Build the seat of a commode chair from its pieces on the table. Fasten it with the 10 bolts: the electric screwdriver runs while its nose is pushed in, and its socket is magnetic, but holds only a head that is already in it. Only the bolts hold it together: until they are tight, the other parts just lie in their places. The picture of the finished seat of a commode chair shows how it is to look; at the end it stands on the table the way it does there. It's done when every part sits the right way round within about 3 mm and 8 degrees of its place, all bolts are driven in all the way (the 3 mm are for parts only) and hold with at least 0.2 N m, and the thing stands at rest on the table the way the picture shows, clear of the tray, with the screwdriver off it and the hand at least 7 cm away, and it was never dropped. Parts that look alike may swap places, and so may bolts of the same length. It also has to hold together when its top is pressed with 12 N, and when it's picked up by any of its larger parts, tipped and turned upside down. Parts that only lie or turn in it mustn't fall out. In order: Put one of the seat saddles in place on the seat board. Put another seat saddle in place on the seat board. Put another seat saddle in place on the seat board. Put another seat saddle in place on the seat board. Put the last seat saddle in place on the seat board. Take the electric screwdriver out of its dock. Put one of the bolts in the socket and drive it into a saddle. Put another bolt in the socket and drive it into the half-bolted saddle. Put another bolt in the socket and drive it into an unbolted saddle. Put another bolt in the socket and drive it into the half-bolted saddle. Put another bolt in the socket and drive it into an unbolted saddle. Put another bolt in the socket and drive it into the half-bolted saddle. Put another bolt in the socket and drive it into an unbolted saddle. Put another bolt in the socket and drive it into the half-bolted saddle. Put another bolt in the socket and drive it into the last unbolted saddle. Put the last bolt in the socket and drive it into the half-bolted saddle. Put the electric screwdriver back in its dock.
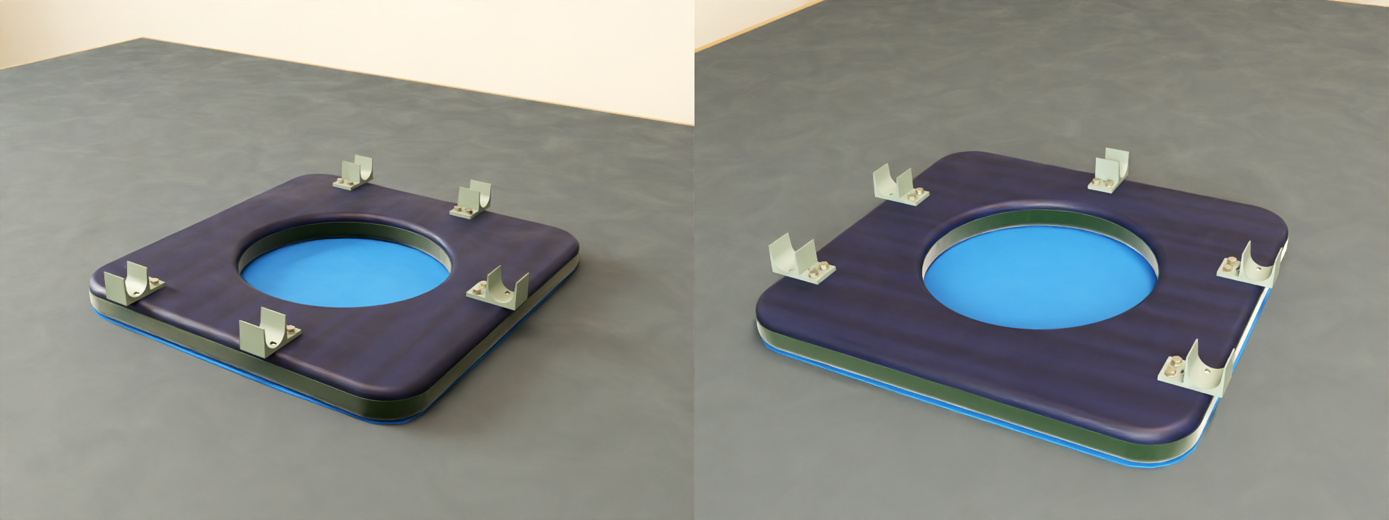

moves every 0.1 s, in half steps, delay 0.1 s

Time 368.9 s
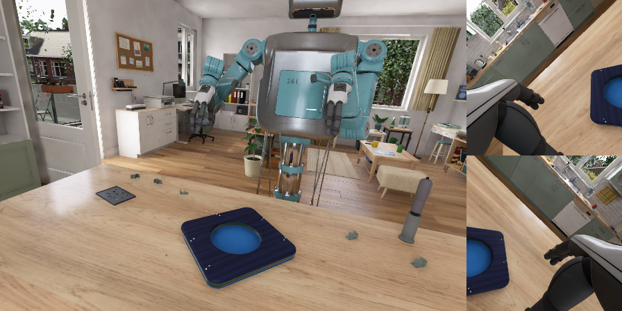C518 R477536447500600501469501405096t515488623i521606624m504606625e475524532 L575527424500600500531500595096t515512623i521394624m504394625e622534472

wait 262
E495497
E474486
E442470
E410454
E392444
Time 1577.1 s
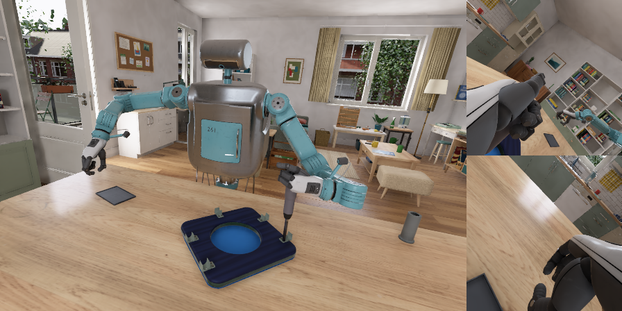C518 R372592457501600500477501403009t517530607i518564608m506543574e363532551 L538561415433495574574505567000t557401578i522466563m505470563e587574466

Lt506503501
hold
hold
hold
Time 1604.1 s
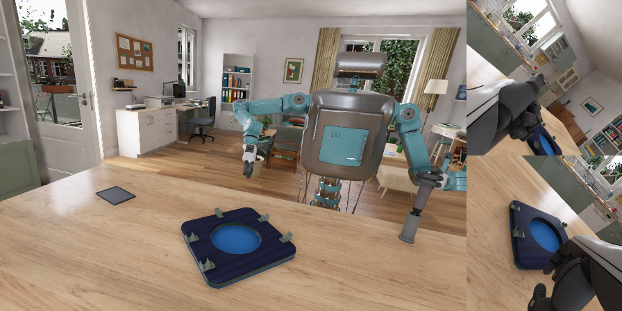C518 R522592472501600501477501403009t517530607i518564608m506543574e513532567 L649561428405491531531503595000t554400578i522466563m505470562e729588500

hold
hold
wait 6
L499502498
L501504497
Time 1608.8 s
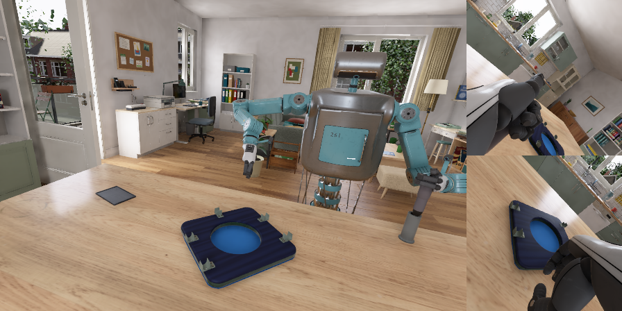C518 R522592472501600501477501403009t517530607i518564608m506543574e513532567 L650563427405492531531503595000t554400578i522466563m505470562e727589500

L508502508
L502502510
L495502509
L490500507
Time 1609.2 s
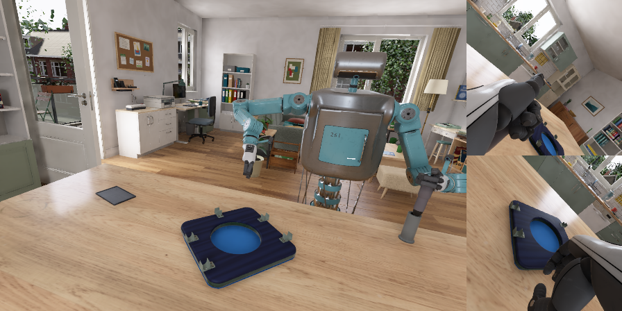C518 R522592472501600501477501403009t517530607i518564608m506543574e513532567 L650563429405492531531504595000t554400578i522467563m505470562e728589502

L487500501
L491500495
L495498489
L500498489
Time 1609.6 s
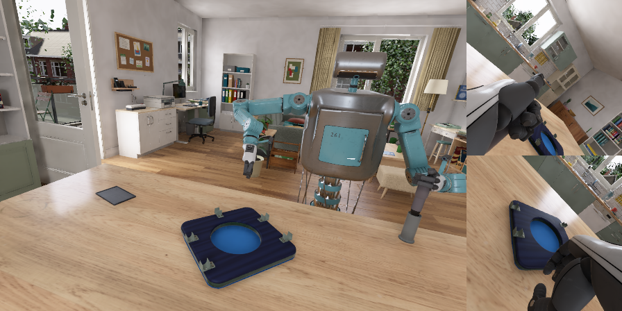C518 R522592472501600501477501403009t517530607i518564608m506543574e513532567 L648563428405492531531503595000t554400578i522466563m505470562e726589501

L505500491
L509502496
L509504500
L504504505
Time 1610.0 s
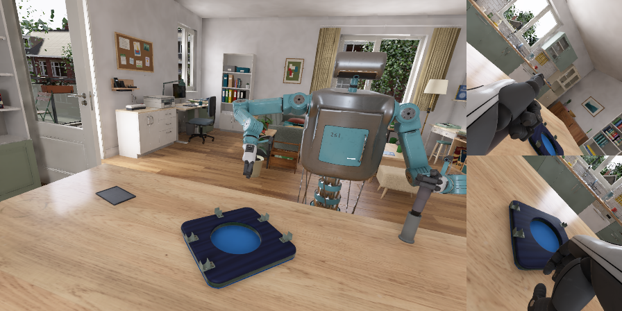C518 R522592472501600501477501403009t517530607i518564608m506543574e513532567 L649563427405491531531503595000t554400578i522466563m505470562e727589501

L498504505
L497502503
hold
L500500500
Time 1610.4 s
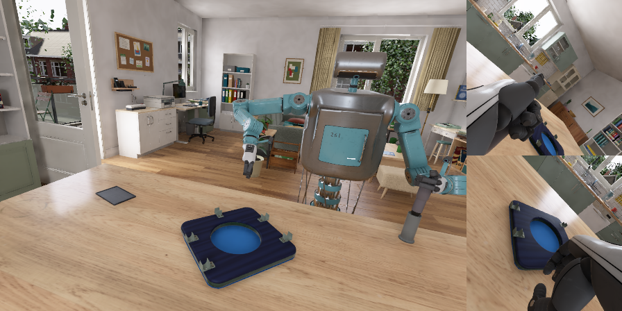C518 R522592472501600501477501403009t517530607i518564608m506543574e513532567 L649564428405491531531503595000t554400578i522466563m505470562e726589501

L500502500
L500504500
L500504500
L500504500
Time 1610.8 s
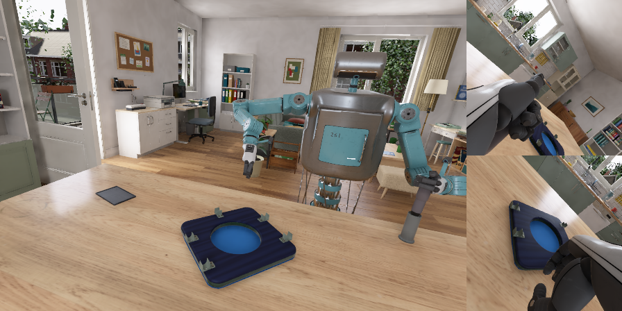C518 R522592472501600501477501403009t517530607i518564608m506543574e513532567 L649565428405492531531503595000t554400578i522466563m505470562e726589502

hold
L500502500
hold
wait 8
Lt499499500i500499495m500498493
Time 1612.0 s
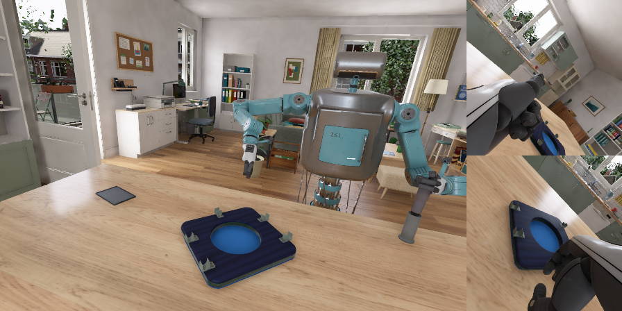C518 R522592472501600501477501403009t517530607i518564608m506543574e513532567 L649565428405492531531503595000t554400578i522466563m505470562e726589502

Li499499502m500497501
Lt504501501i499489523m500487525
Lt505502501i500465539m500464544
Lt509504502i501460535m499450541
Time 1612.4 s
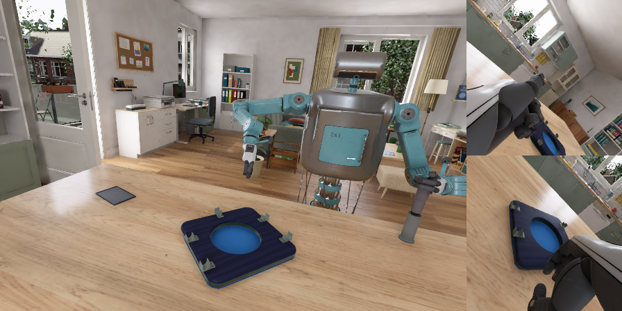C518 R522592472501600501477501403009t517530607i518564608m506543574e513532567 L649565428405492531531503595000t557401579i521455586m505458588e726589502

L500500500501500502500i501467518m500457523
Li501484505m500477507
Lt502501500i501491501
hold
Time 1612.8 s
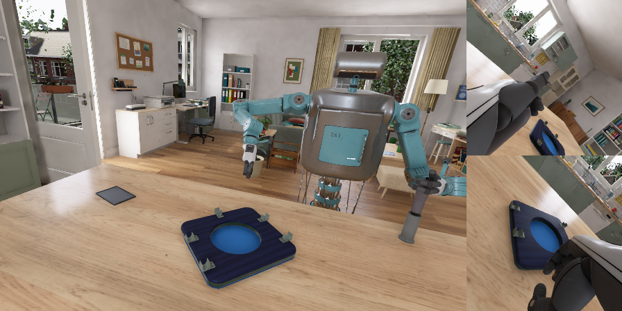C518 R522592472501600501477501403009t517530607i518564608m506543574e513532567 L649565428405492531531503595000t564404580i523422605m505416611e726589502

hold
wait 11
L502500499
L508500499
L514500498
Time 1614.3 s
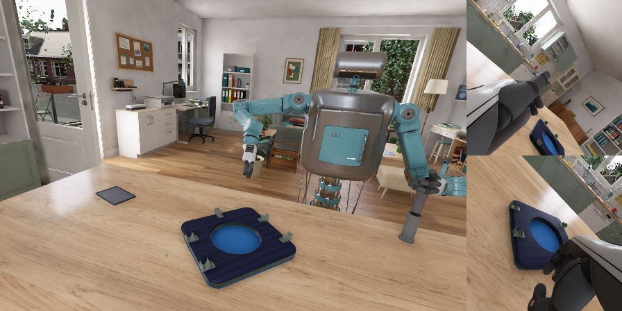C518 R522592472501600501477501403009t517530607i518564608m506543574e513532567 L650565428405492531531503595000t565404580i523419605m505416611e726589502

L520502496
L526502489
L526504480
L528502470
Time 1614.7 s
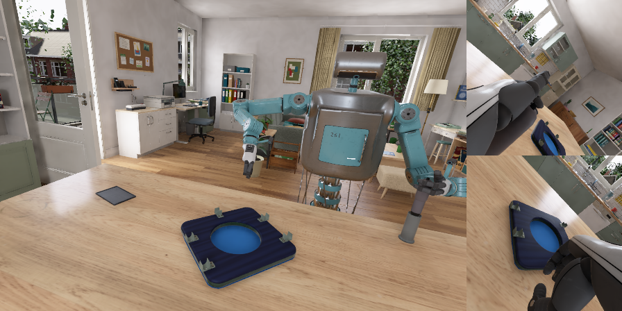C518 R522592472501600501477501403009t517530607i518564608m506543574e513532567 L654566426405492531531503595000t565404580i523419605m505416611e728589501

L533500462
L540502456
L545504454
L548504455
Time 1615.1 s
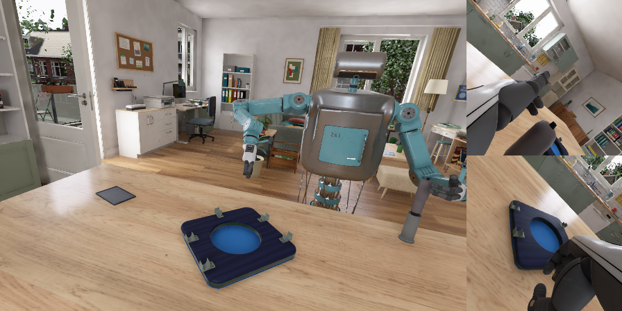C518 R522592472501600501477501403009t517530607i518564608m506543574e513532567 L662566418405491531531503595000t565404580i523419605m505416611e729586494

L546504460
L539504470
L530502483
L516502491
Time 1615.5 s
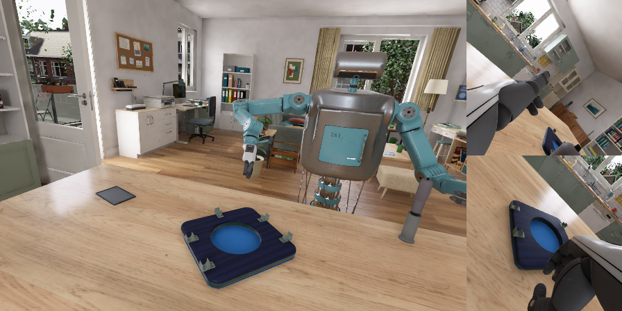C518 R522592472501600501477501403009t517530607i518564608m506543574e513532567 L671567410405491531531503595000t565404580i523419605m505416611e730583489

L506502498
hold
L500500500
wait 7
R500498500
R500490500
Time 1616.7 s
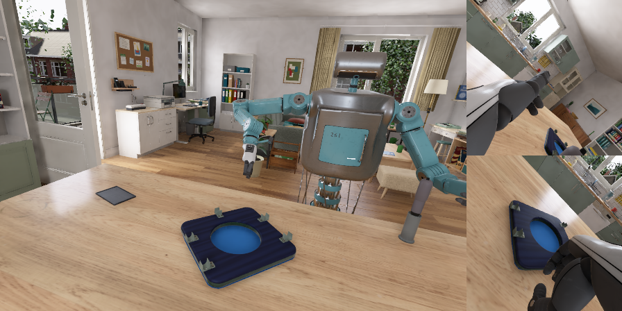C518 R522592472501600501477501403009t517530607i518564608m506543574e513532567 L672567410405492531531503595000t565404580i523419605m505416611e730583489

R500482500
R502476499
R503472501
R500474500
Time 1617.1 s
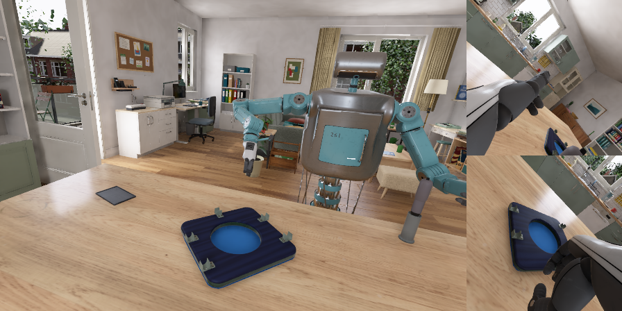C518 R523588472501600501477501403009t517530607i518564608m506543574e513531567 L672567410405492531531503595000t565404580i523419605m505416611e730583489

R498478501
hold
hold
hold
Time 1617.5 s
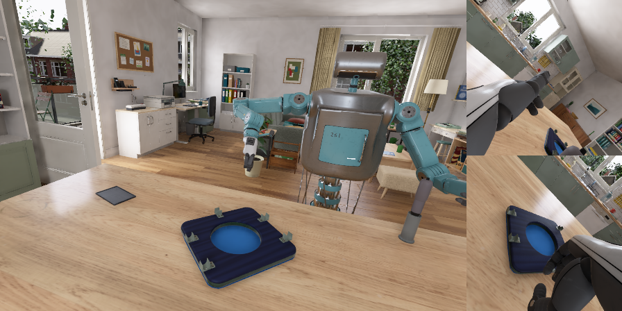C518 R522585472500600501477501403009t517530607i518564608m506543574e513530567 L672567410405492531531503595000t565404580i523419605m505416611e730583489

hold
hold
hold
hold
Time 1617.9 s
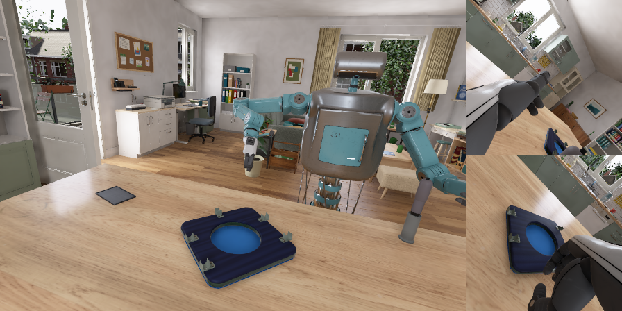C518 R522585472501600501477501403009t517530607i518564608m506543574e513530567 L672567410405492531531503595000t565404580i523419605m505416611e730583489

hold
hold
hold
hold
